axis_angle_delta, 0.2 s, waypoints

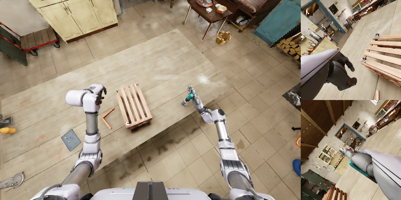R 501 -260 183, 23 97 4, 97 -23 0, 49, tips 69 87 87, 31 145 95, 5 157 98, -20 148 94, -45 125 82. L 495 321 239, 0 5 -100, -99 11 0, 8, tips 15 -30 124, 22 -63 125, 5 -44 74, -11 -40 66, -27 -38 59. Base. Head 0 69. Camera 216 0 869, 36 0 -93, 0 -100 0

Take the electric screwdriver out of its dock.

right position: -0.2 0.5 0.0; rotation: 0.58 0.75 0.31 0.1; gripper: 4.9; thumb: 0.0 0.0 0.0; index: 0.0 0.1 0.0; middle: 0.0 0.0 -0.1; ring: 0.0 0.0 0.0; little: 0.0 0.0 0.0
left position: 0.0 0.0 0.0; gripper: 0.9; thumb: 0.0 0.0 0.0; index: 0.1 -0.1 0.0; middle: 0.0 0.0 0.0; ring: 0.0 0.0 0.0; little: 0.0 0.0 0.0
base: 0.0 0.0 0.0
